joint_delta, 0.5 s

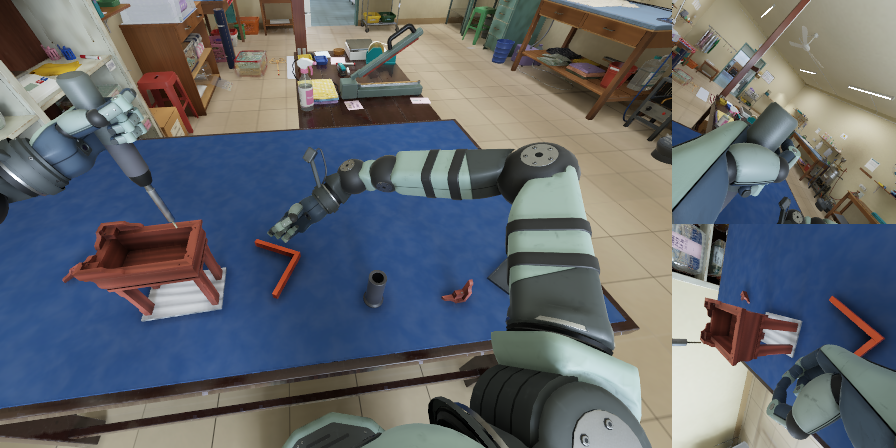R joints 112 43 53 95 0 -49 42, 479 -39 959, -50 86 7, 47 34 -81, 0, tips 15 34 90, 16 43 91, 5 37 56, -8 35 50. L joints 143 45 31 105 -40 -12 33, 506 60 1205, -23 -97 11, -97 23 -6, 0, tips 30 -55 86, 16 -30 59, 5 -30 58, -7 -26 54. Torso joints 625. Base. Head -23 48. Camera 128 -30 1356, 62 -26 -74, -38 -92 0

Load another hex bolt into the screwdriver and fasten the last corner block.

R479344537432564428636500t499501499i500498499m500500500r500500500 L448537457529458480415500t498495496i501493486m501491487r498489490 B500500500 E501500
